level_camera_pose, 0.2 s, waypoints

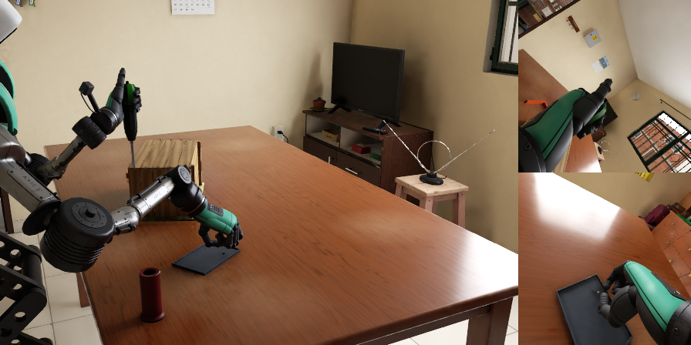R -89 559 1161, -2 98 18, 100 0 9, 0, tips 18 36 106, 18 58 108, 6 44 74, -10 40 66, -21 39 59. L -296 217 1409, 84 -22 50, 54 16 -83, 0, tips 67 -94 79, 21 -37 82, 6 -28 70, -10 -29 71, -29 -44 76. Base. Camera 582, 0 30 95, 100 0 0
R478640540498598518600500509000t500500500i500500500m500500500r500500500l500500500 L426554602584478550554516417000t500500500i500500500m500500500r500500500l500500500 B500500500

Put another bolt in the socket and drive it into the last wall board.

R478640540498598518600500508000t500501500i500499500m499500499r500500499l500500499 Lt496498501i500501496m500497496r500499496l500501499
